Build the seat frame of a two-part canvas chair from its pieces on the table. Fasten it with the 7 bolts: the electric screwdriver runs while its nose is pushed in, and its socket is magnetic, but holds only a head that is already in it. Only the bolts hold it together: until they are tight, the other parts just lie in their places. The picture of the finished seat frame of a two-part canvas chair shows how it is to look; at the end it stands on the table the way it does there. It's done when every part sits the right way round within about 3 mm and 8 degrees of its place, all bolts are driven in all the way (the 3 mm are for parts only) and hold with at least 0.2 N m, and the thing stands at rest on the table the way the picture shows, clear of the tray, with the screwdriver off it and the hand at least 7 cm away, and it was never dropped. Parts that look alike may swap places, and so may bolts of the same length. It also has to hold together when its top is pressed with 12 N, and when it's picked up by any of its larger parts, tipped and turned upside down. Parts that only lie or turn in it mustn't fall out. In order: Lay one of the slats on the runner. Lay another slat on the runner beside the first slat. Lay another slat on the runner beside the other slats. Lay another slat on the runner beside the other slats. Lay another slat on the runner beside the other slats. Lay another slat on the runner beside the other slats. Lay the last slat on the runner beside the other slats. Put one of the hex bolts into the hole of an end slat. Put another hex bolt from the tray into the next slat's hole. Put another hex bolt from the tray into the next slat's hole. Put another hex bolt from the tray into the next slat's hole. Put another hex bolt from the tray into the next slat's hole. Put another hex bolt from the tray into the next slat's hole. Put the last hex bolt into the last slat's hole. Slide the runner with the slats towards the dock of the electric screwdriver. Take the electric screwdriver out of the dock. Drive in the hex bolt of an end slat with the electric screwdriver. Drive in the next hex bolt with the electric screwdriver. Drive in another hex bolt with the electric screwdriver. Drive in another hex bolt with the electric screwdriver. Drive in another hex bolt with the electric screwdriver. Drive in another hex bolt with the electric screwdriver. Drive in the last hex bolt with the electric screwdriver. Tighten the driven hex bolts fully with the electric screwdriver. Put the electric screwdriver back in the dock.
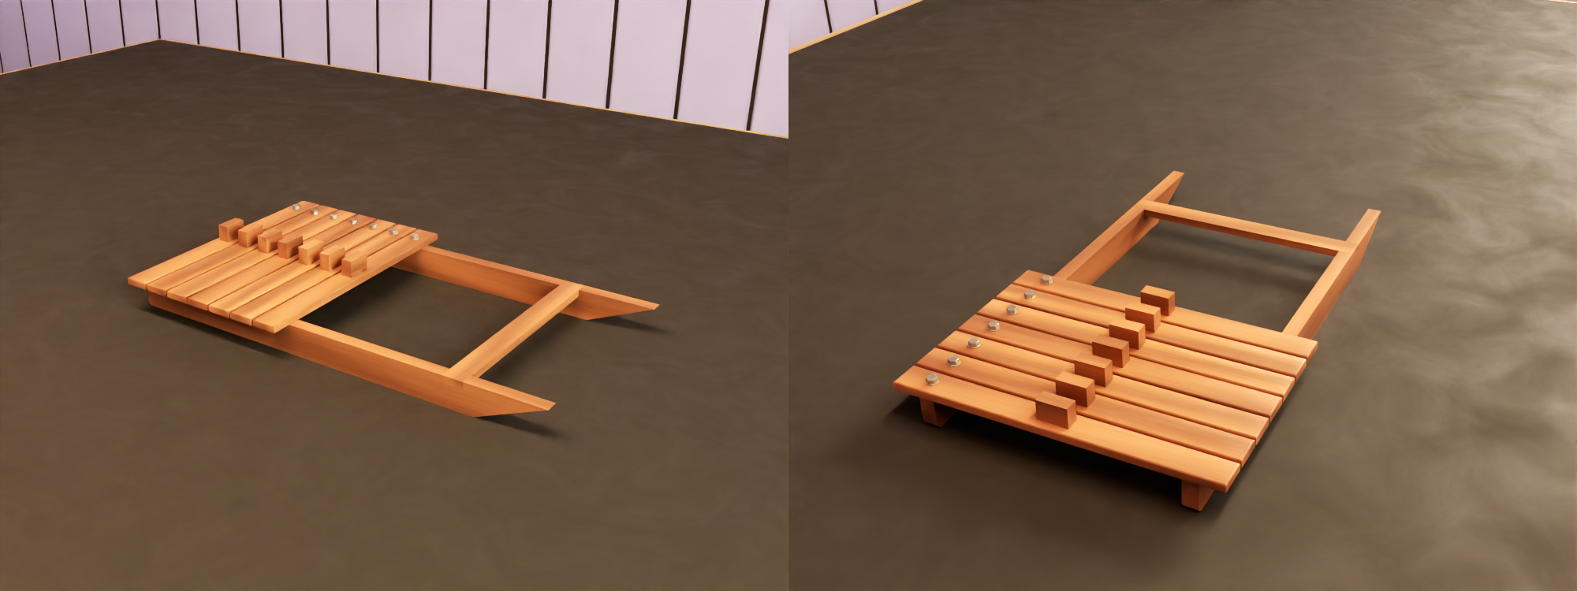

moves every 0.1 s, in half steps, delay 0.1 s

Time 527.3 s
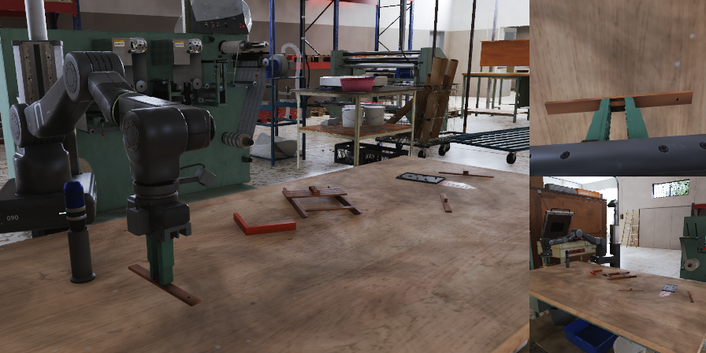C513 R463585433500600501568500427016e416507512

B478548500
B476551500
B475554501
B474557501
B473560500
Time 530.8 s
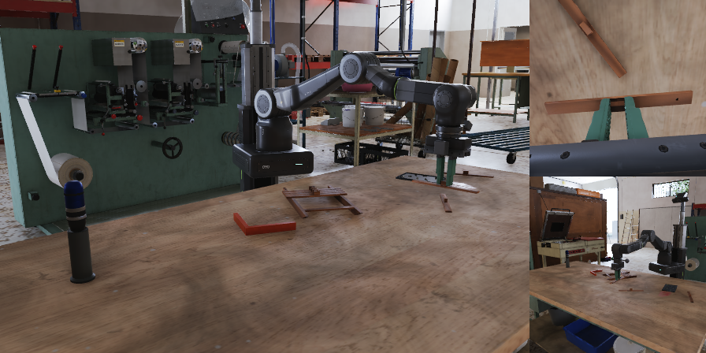C513 R626585581500600501569501427016e579507659

hold
hold
hold
hold
hold
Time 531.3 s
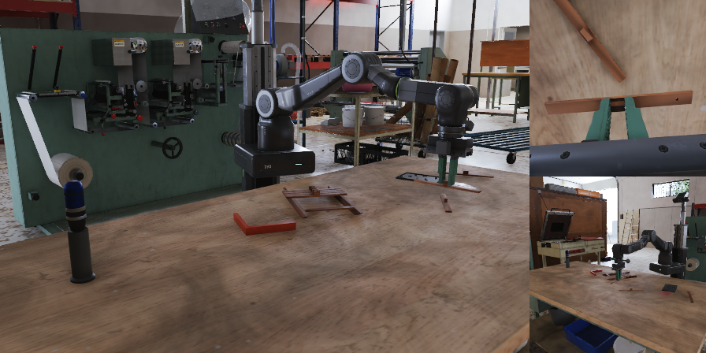C513 R628585582500600501569501427016e580507660

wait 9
R497486503
R495468503
R484456510500496500500
R466452520500490500500
R441462530500484500500
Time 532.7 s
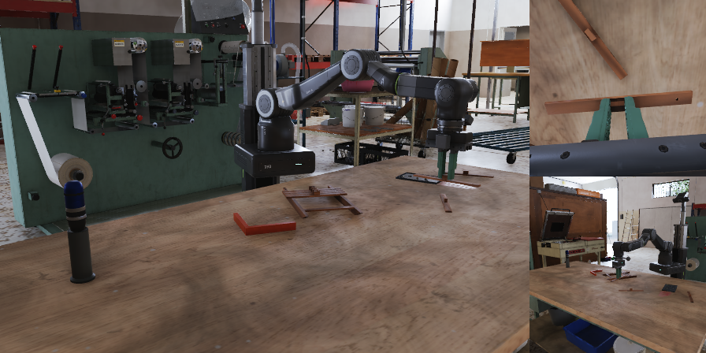C513 R626580583500600501569501428016e579503661

R419478541500476500500
R408494548500472500500
R405498553500472500500
R406502554500472500500
R406504556500470502500
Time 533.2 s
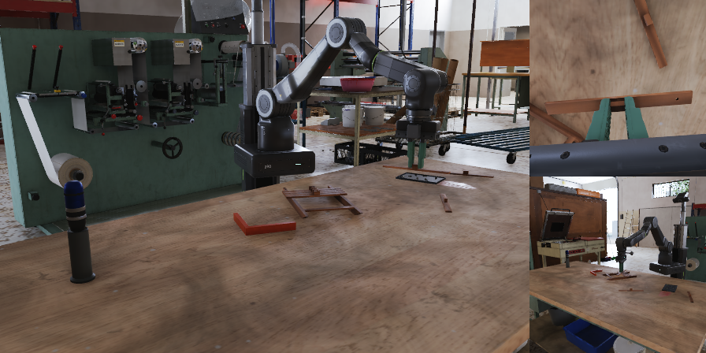C513 R606575593500600500583500444016e566477669

R404508555502470502500
R404508555502470502500
R403510553500472500500
R404510555500472500500
R404512555500472500500
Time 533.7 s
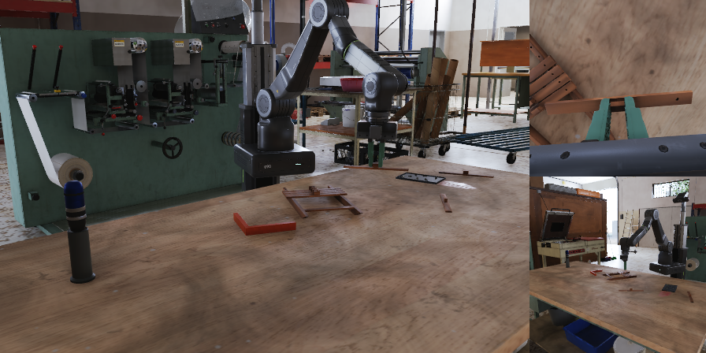C513 R581578608500600501595500469016e553462676

R406514556500472502500
R406516556500472502500
R406518556500470500500
R408520554500470500500
R409522552500472502500
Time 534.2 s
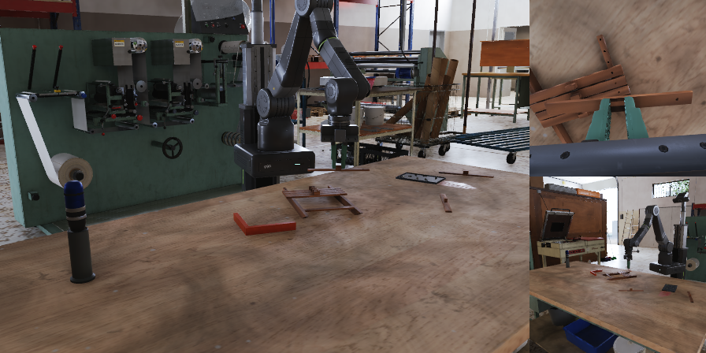C513 R556582623500600501600500496016e542453682

R422526545500476502500
R440530534500482500500
R462532521500488500500
R480528511
R493520506
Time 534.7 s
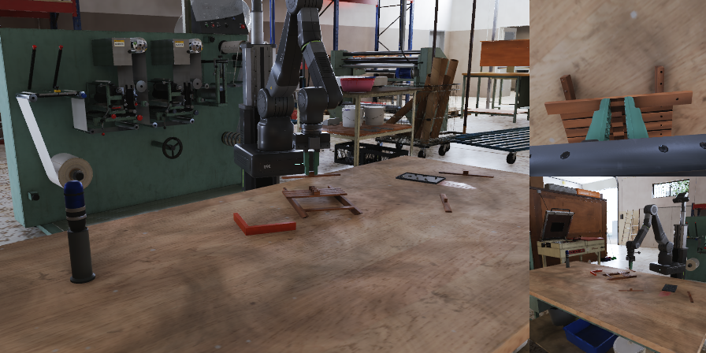C513 R538590633500600501599499516016e535451680

R498510502
R500504502
hold
R500500500
hold
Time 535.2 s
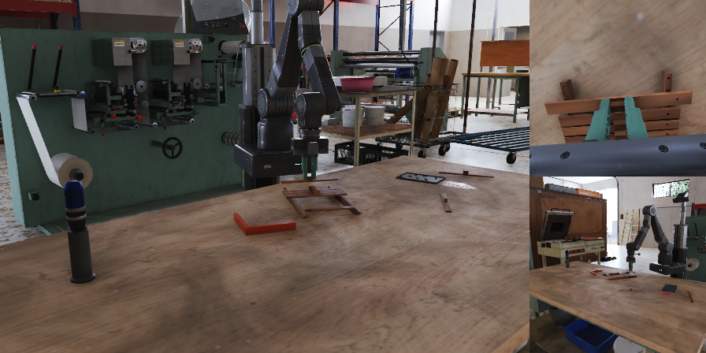C513 R537593634500600501599500516016e536453678

hold
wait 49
R499504496
R502510489
R502516483
R500518484
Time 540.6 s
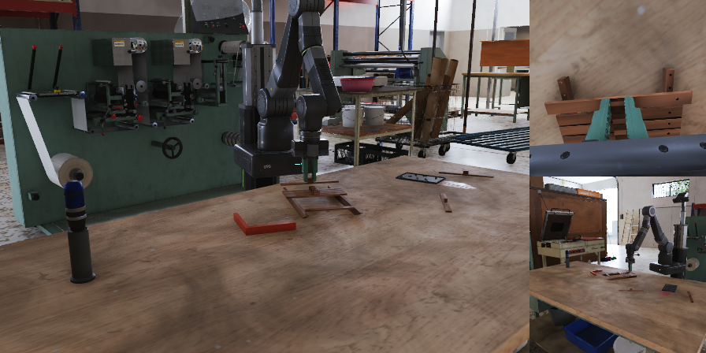C513 R537595632500600501599500516016e536454676

R497516488498500498500
R499512494
R500510500
R502506500
R500504500
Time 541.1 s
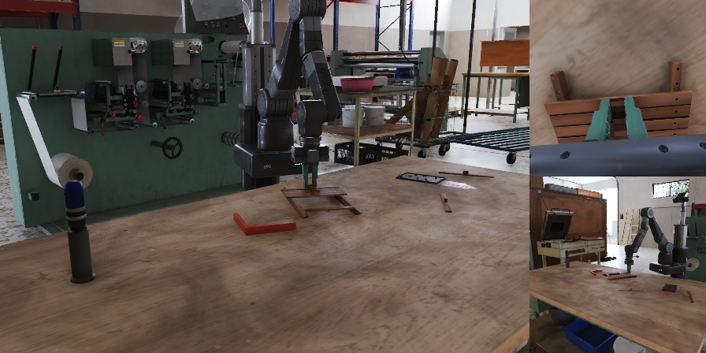C513 R537598629500600500599500516016e537458672

hold
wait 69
R498500502500500500515
R498500502500500500510
hold
hold
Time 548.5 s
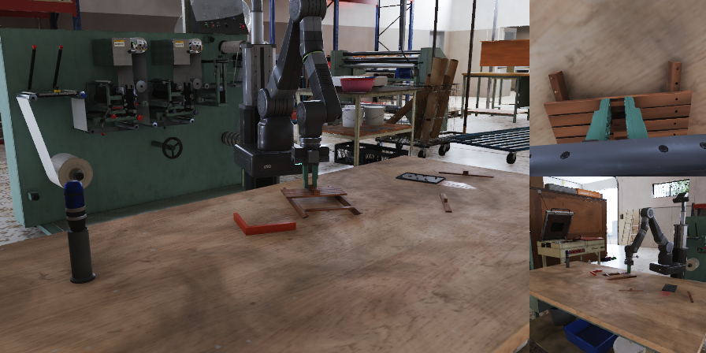C513 R537599629501600500599499516016e537458672

R500498502
R500490502
R500482502
R502468502500498500500
R510456500500496500500
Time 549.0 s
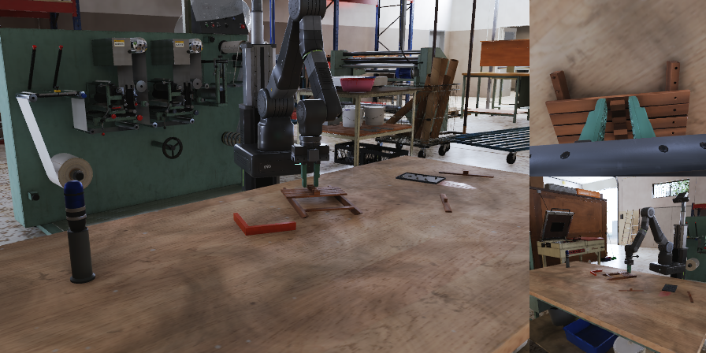C513 R537597629501600500599499516026e537457673

R533452492500488500500
R558456487500480500500
R581468479500474500500
R596478478500470500507
R603484474500468500500
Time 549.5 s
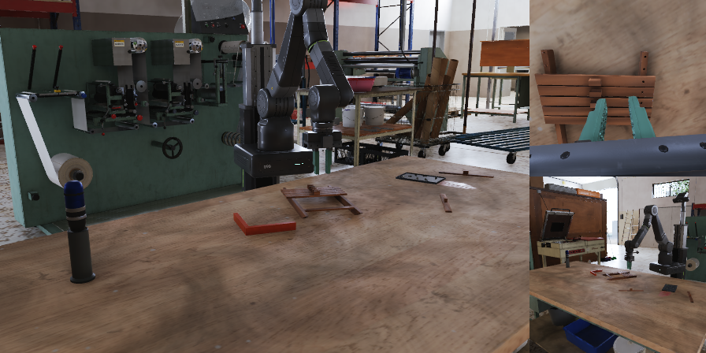C513 R549586626500600500596499530026e540453680

R605486474500466500500
R603490474500466500500
R599492475500468500500
R599494477500468500500
R600496479500466498500
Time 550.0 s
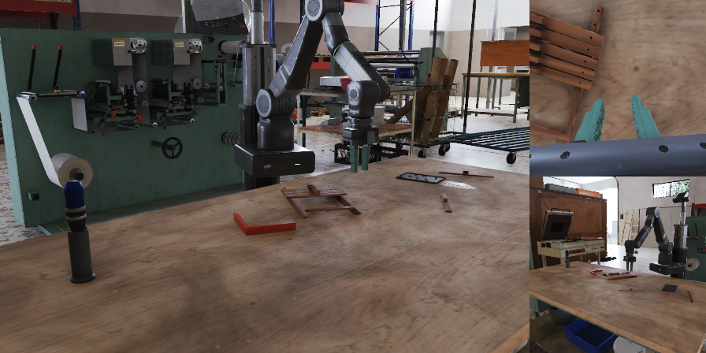C513 R577583619499600501582500557033e553459680

R602498479500466498500
R601498475500468500500
R603498474500468500500
R603498476500466498500
R604500478500466498500
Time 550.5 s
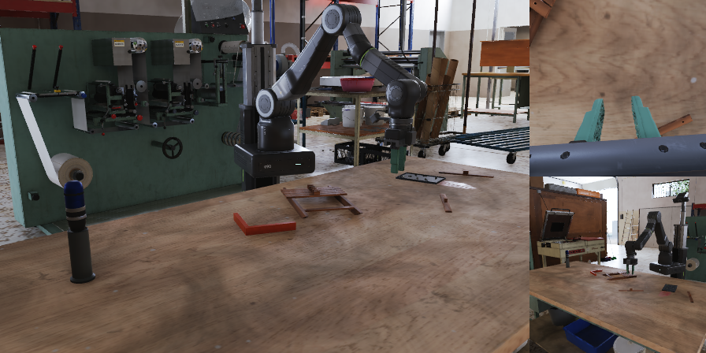C513 R604583612499600501561500579033e567469677

R602502479500466498500
R599504477500468500500
R593504477500470500500
R574512481500476498500
R551516488500482498500
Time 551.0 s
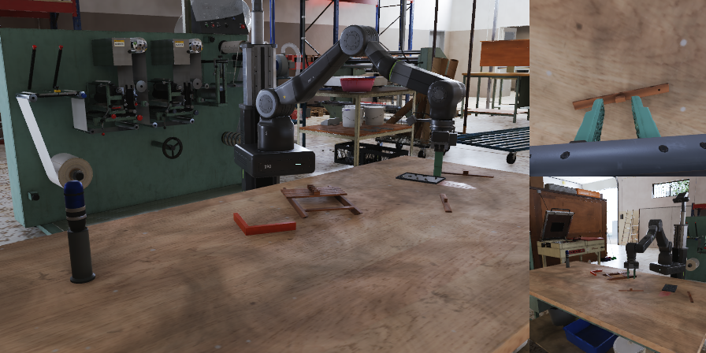C513 R631584606498600501534499594033e581487673

R529518493500488498500
R515520494
R503516497
R498508500
R496502501
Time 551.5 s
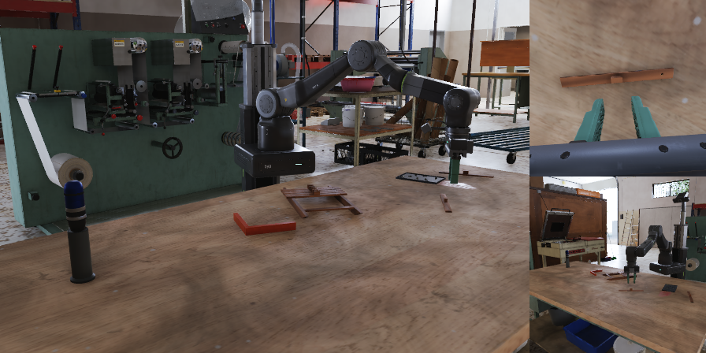C513 R640589604499600501525499597033e586497672

R498500500
hold
hold
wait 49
R496500501
R493508504
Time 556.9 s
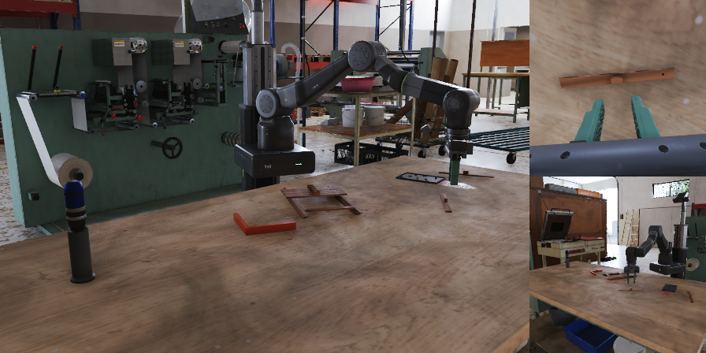C513 R640590604499600501525499597033e586498671

R487520505
R482532504498498500500
R481540504
R485540506
R488534503
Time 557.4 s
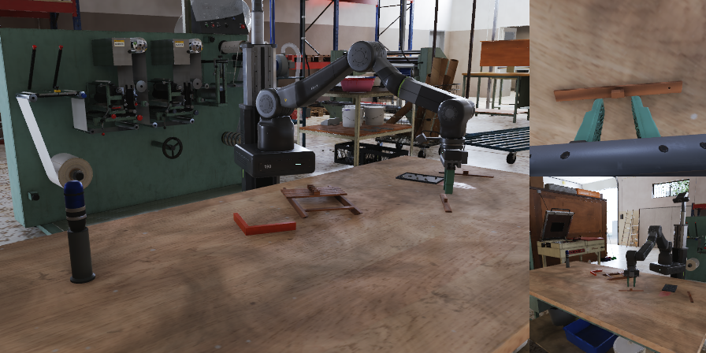C513 R636598605499600500524500597033e586498671

R494524501
R496516501
R498510500
R498506500
hold
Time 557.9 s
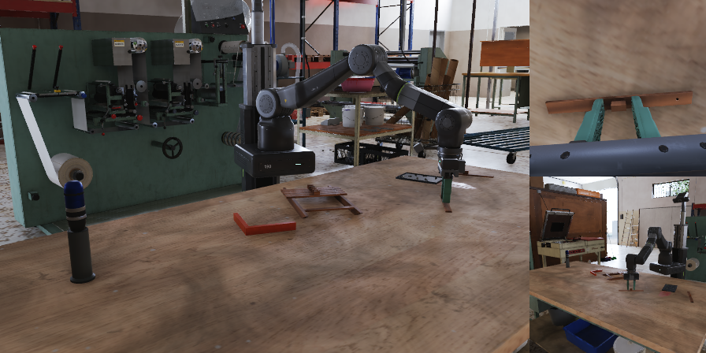C513 R635604605499600500524500597033e587501670

hold
R498496502500500500466
hold
R498498500
hold
hold
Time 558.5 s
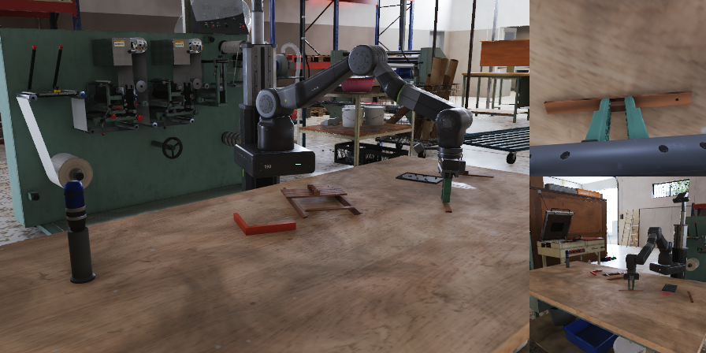C513 R635604605498600500524500597017e587501670

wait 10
R498496500
R498484500
R497466503
R485448507500504500500
R472438511500510500500
R446446516500518500500
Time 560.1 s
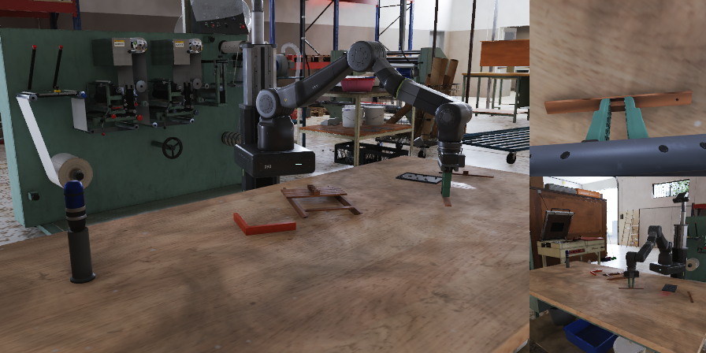C513 R634598605498600500525500597016e585496671

R423462524502524500500
R408474529502528500500
R403480533500532500500
R399486535500532500500
R397488534500532500500
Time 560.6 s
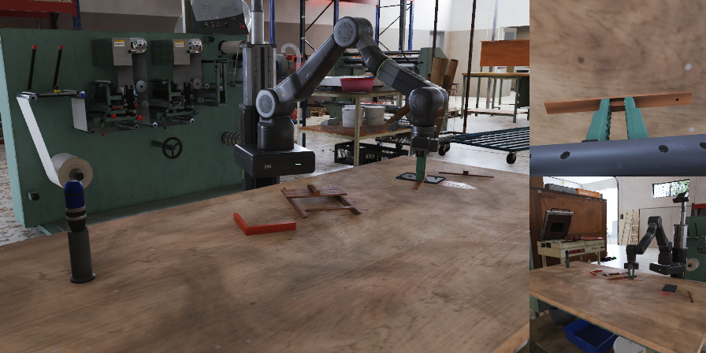C513 R615588611499600501546500589016e573477675

R401490533500532502500
R403490535500532502500
R403494535500532500500
R403496533500532500500
R403496533500532502500
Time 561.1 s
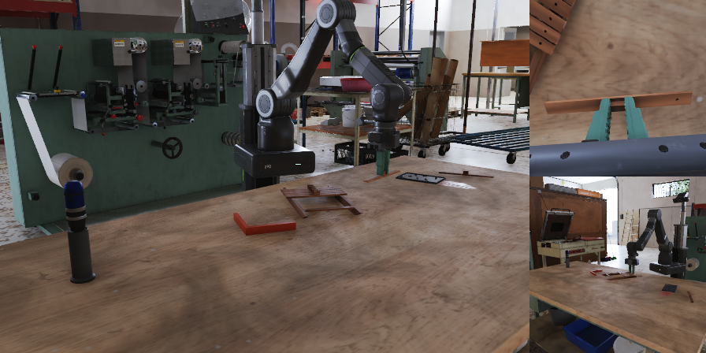C513 R589586620499600501571500571016e560462680

R403496533500532502500
R403496533500532500500
R400498531500532500500
R400502529500532500500
R402506531500532500500
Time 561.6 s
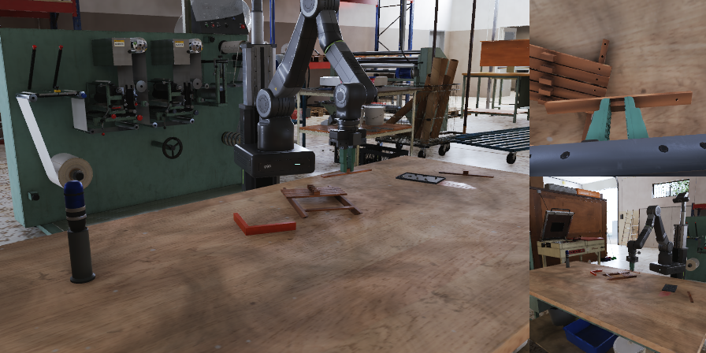C513 R563586629500600501588500547016e547454683

R403506533500532502500
R407504534500530502500
R426512527500524500500
R451522519500516500500
R474526512500510502500
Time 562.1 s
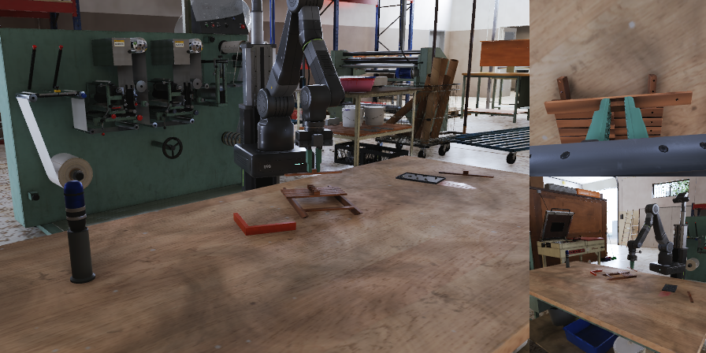C513 R539588636500600501598500521016e535450683

R489522505
R497514503
R498508502
R500504502
hold
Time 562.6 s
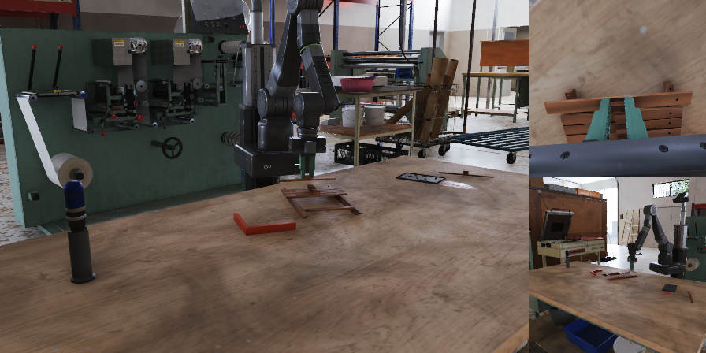C513 R536593638499600501599501516016e535452680

hold
hold
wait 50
R500506492
R504516481
R504522481
